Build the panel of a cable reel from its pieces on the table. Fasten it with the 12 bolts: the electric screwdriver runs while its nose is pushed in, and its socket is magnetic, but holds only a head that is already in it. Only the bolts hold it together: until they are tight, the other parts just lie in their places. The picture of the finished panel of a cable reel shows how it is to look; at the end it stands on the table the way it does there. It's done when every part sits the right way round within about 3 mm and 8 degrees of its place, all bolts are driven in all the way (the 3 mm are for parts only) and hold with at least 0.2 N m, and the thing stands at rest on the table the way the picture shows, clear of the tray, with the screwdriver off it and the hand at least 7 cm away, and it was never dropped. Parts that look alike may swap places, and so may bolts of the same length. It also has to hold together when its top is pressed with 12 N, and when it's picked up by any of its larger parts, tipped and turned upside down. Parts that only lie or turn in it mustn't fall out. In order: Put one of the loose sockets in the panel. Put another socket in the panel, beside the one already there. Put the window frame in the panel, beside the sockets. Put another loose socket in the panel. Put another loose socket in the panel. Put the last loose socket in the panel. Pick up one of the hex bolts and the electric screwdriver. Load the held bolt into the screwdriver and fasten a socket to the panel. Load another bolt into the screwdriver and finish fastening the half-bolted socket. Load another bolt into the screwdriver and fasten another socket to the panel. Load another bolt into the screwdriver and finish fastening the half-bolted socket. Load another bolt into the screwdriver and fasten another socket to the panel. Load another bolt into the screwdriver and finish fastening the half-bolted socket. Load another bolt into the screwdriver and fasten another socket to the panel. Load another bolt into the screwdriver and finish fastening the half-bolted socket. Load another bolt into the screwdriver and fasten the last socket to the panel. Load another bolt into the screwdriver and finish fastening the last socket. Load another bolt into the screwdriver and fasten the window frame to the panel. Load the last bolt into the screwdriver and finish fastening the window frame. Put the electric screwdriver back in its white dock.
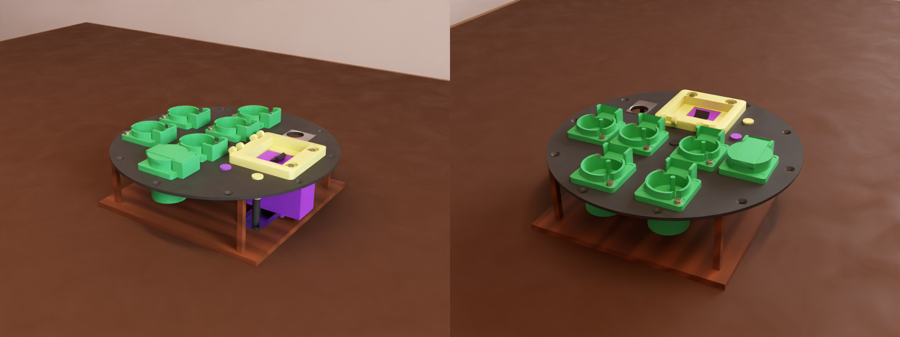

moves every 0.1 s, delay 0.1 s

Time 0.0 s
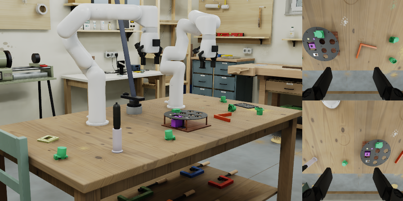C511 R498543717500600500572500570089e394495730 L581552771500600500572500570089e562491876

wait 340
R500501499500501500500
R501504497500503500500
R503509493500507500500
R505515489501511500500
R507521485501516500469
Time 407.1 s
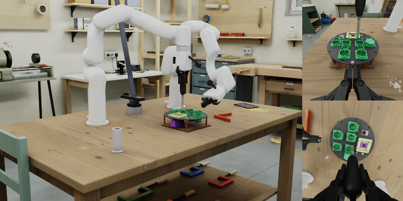C511 R543567734500600498441499419031e437488742 L575604758434537435430500571002e565494835

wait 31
R501497501
R501495501
R504493503
R507492506
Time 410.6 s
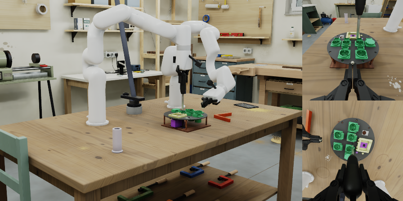C511 R543566734500600498441499419031e437488742 L575604758434537435430500571002e565494835

R512491511
R515491514
R518493516
R520493516
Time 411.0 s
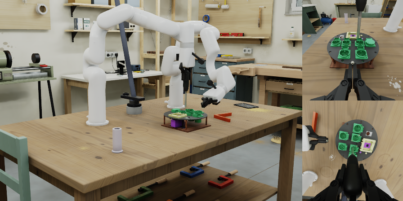C511 R548562739500600498441499419031e441489744 L575604758434537435430500571002e565494835

R520493516
R520493515e519507514
R520493515500501500500
R521493515
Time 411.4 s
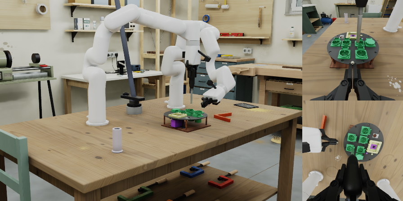C511 R557560746500600498441499419031e449491750 L575603758434537435430500571002e565494835

R521493515
R520494516
R519494515
R517494514
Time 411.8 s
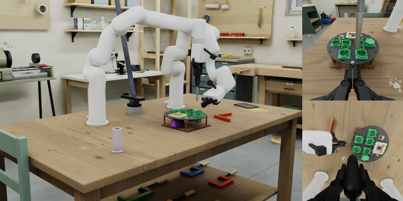C511 R566557752500600498440499420031e458496754 L575604758434537435430500571002e565494835

R513496510
R510497506
R506497503
hold
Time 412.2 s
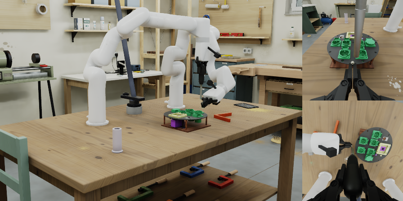C511 R571556756500600498440498420031e465500757 L575604758434537435430500571002e565494835

hold
hold
hold
hold
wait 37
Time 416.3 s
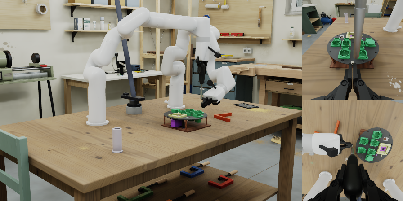C511 R571555757500600498440499420031e465500757 L575604758434537435430500571002e565494835

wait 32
R501502499
R502505498
R503507498
R503507498
R502506499
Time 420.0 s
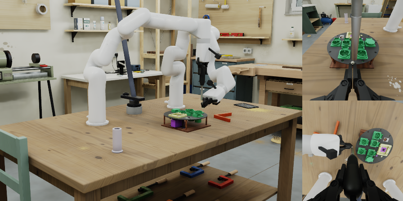C511 R572557756500600498440499420031e466500757 L575604758434537435430500571002e565494835

R501505499
R500503500500498500500
R500501500500496500500
R500500500500497500500
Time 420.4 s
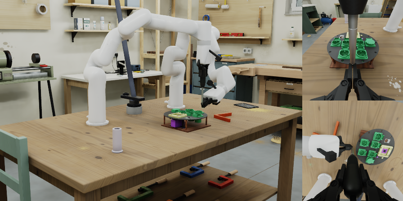C511 R573560756500600498441499419031e466501757 L575604758434537435430500571002e565494835

hold
R500499500500503500500
R500499500500506500500
R500499500500507500500
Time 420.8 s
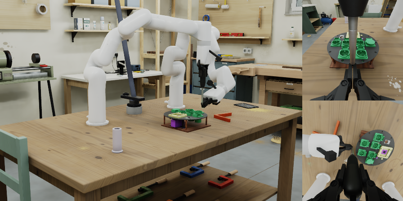C511 R573560756500600498442499418031e466501757 L575604758434537435430500571002e565494835

R500499500500505500500
R500499500500501500500
R500499500500497500500
R500499500500496500500
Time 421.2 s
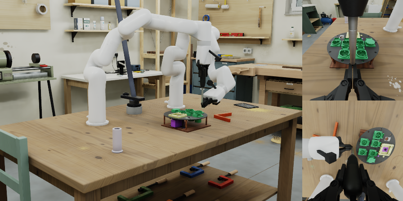C511 R573560756500600498437499422031e466501757 L575604758434537435430500571002e565494835

R500500500500497500500
hold
hold
hold
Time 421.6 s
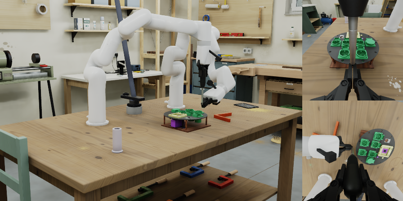C511 R573560756500600498440498420031e466501757 L575604758434537435430500571002e565494835

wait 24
L500500500500500500514
L500500500500500500503
hold
hold
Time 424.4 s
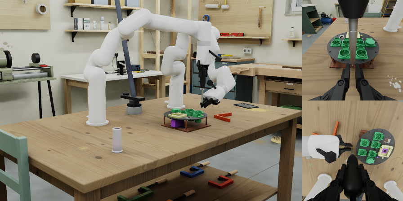C511 R573561756500600498440498420031e466501757 L575604758434537435430500571013e565494835

hold
hold
hold
hold
hold
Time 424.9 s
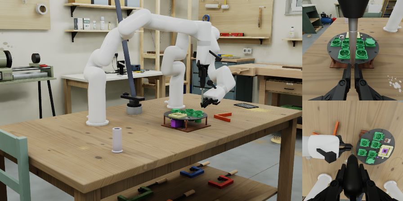C511 R573560756500600498440498420031e466501757 L575604758434537435430500571008e565494835

L501500501
R499498499 L502499502
R498496499 L503498503
R497495498 L505497504
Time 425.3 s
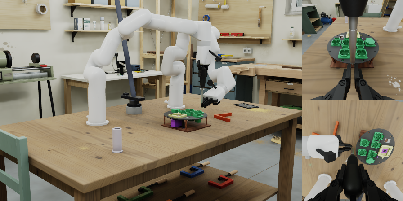C511 R572560755500600498440498420031e466501757 L576603758434537435430500571008e565494835

R496494497 L507497507
R492495495 L511497510502498501500
R486496495 L514498513504494502500
R479499493 L518500517506491504500
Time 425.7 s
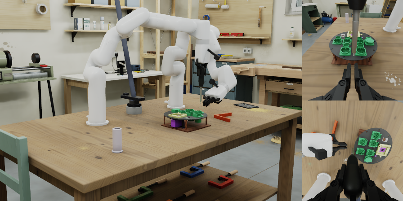C511 R570558754500600498440499420031e464499756 L579602762435538434428498570008e565494837

R472504492 L522502521508488506500
R467506489 L525504524511485508500
R463507489 L527504526512483508500
R463507489 L529504527513481508500
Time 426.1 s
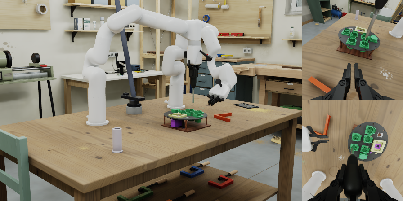C511 R557560750500600498440499420031e452492752 L589603771445542428417482553008e565492841

R468507491 L530505529514481509500
R477506493 L529504528513482509500
R484503495 L529504529513481509500
R490501496 L529504528514481509500
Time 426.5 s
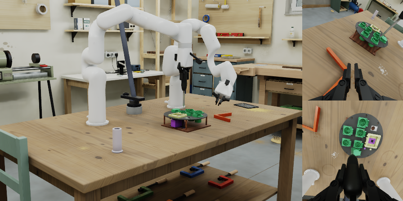C511 R545564746500600498440499420031e439488745 L602605784460550423410462522008e563490847

R496499499 L529505528514481509500
L530505529514481508500
R500499500 L529505529514481508500
L529504528514481509500
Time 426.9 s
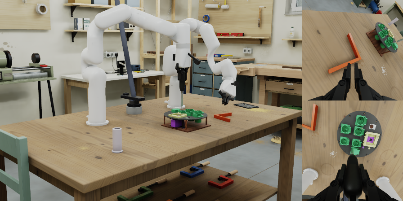C511 R543564746500600498440499420031e437488743 L615607796474562426415449488008e561489851

L529505529513481509500
L530505530514481508500
L527506529514482509500
L528505529514482509500
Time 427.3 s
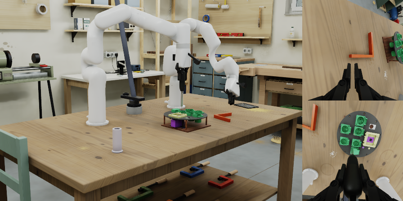C511 R543564746500600498440499420031e437488743 L627609809485573434430445454008e561489852

L529506530514481509500
L531505530514480508500
L529505530514481509500
L528504529514481509500
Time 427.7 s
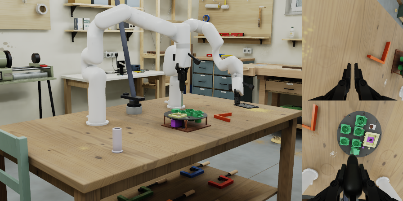C511 R543564746500600498440499420031e437488743 L640612822492584446455449427008e565490851

L527504528514481508500
L528504528514481508500
L527504529513481509500e519511484
L527503529513482509500
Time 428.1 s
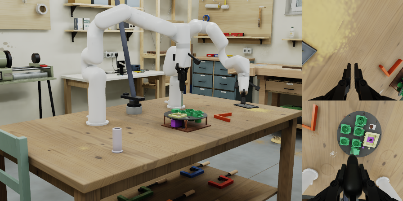C511 R543564746500600498440499420031e437488743 L652614834493592462485462409008e571493847

L528503529514481509500
L528504528514481509500
L526504528514482509500
L524504527513483508500
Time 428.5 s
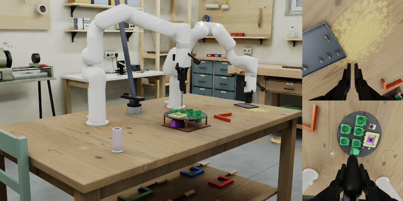C511 R543564746500600498440499420031e437488743 L664615846488597479516481403008e580500840

L521503523510485507500
L517504518508489505500
L513502512506492504500
L506501507503496502500
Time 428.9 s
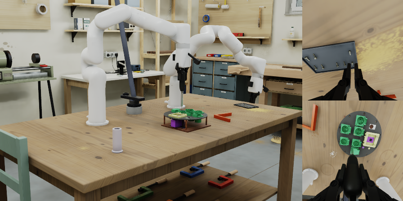C511 R543564746500600498440499420031e437488743 L672617855482598490536497407008e590508836

L503500503
L500501500501500500500
hold
L500500499500500500500
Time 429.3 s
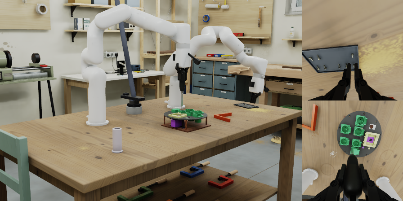C511 R543564746500600498440499420031e437488743 L673617856481598492538500408008e592510836

hold
hold
L500500500
hold
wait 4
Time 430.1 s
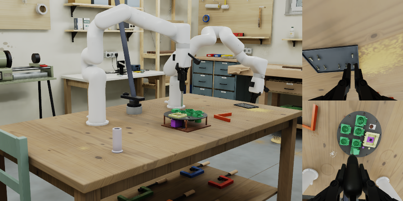C511 R543564746500600498440499420031e437488743 L673617857481598492538500408008e592511836

hold
hold
hold
hold
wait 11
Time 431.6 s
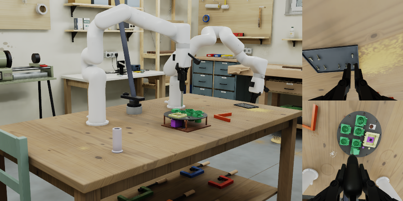C511 R543564746500600498440499420031e437488743 L673617857481598492538500408008e592511835

hold
hold
hold
hold
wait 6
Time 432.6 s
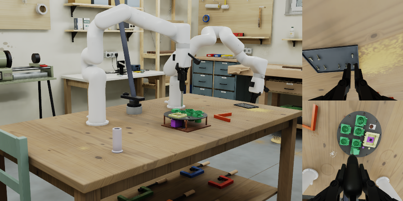C511 R543564746500600498440499420031e437488743 L673617857481598492538500408008e592511835

hold
hold
hold
hold
hold
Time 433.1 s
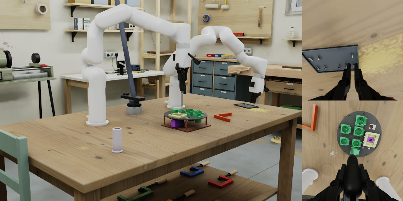C511 R543564746500600498440499420031e437488743 L673617857481598492538500408008e592511835

hold
hold
hold
hold
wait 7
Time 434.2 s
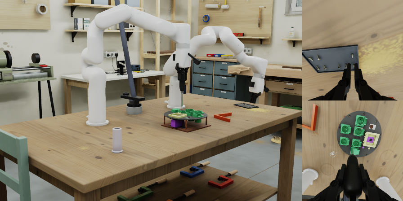C511 R543564746500600498440499420031e437488743 L673617857481598492538500408008e592511835

hold
hold
hold
hold
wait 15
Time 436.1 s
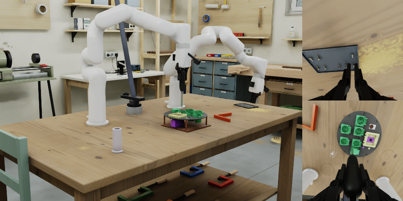C511 R543564746500600498440499420031e437488743 L673617857481598492538500408008e592511835

hold
hold
hold
hold
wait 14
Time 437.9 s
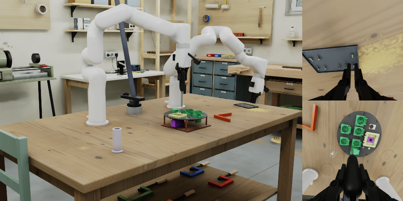C511 R543564746500600498440499420031e437488743 L673617857481598492538500408008e592511835

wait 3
R501500500 L500501500500499500500
R502504498 L500504500500498500500
R502507497 L499508500500496500500
R502508497 L500511499500495500500
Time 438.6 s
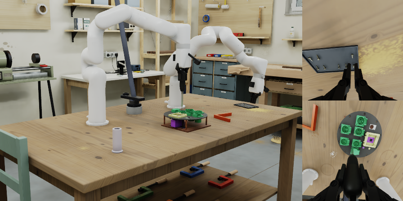C511 R543564746500600498440499420031e437488743 L674617857481598492539500408008e592511835

R503506498 L501512500500495500500
R501505499 L500510500
R500503499 L499508501
R500501500 L500504500
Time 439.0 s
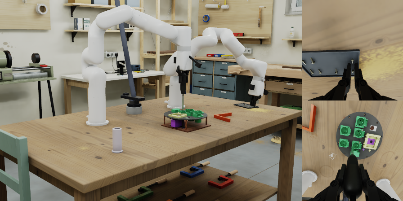C511 R544568744500600498440498420031e439488744 L673622856481598490545500411008e594513835

R500500500 L500503500
hold
R500500500
hold
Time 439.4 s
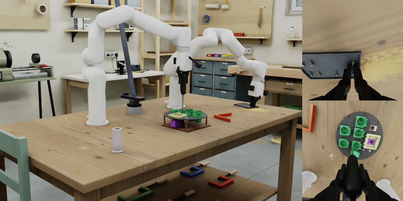C511 R544568744500600498440499420031e439488744 L673623857481598491545500411007e594513835

hold
hold
hold
hold
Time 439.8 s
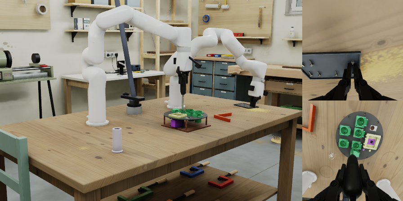C511 R544568744500600498440499420031e439488744 L673623857481598491545500411007e594513835

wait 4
L500501500500500500492
R500500500
R500501500
R500502500
R500502500
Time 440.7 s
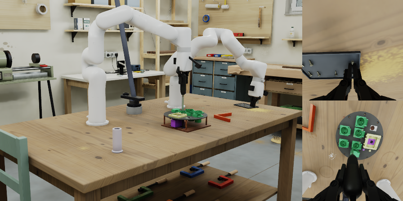C511 R544569744500600498440499420031e439488744 L673623857481598491545500411003e594513835

R500502500
R499502500
hold
R500503500 L500499500
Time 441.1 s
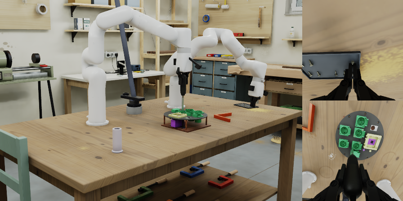C511 R544570744500600498440499420031e439488744 L673623857481598491545500411002e594513835

R500504500 L500495500
L498491497498502499500
R500504500 L495488493496505498500
R500505500 L489490488494508497500
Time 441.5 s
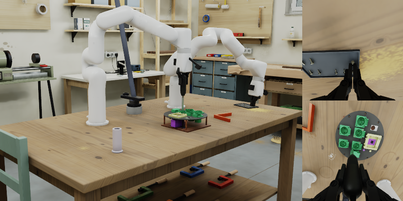C511 R544570744500600498440499420031e439488744 L673622856482598490544499410002e593512835

L483491481491512495500
R499505500 L477492475488516494500
L475493470486519493500
L472494468485521492500
